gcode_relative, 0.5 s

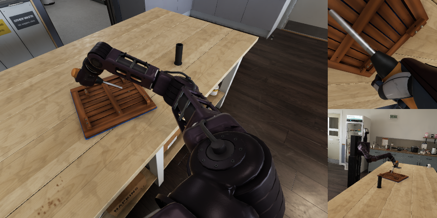R 667 -260 908, 94 -19 -27, -11 60 -79, 0, tips 30 51 88, 16 28 66, 4 25 65, -7 21 62, -18 23 63. Base. Head -51 50. Camera 101 -62 1301, 41 -50 -77, -77 -63 0

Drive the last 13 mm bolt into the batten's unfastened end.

G91 G1 X12.6 Y-5.3 Z-35.6 A-8.5 B-5.6 C-7.1 S0.0
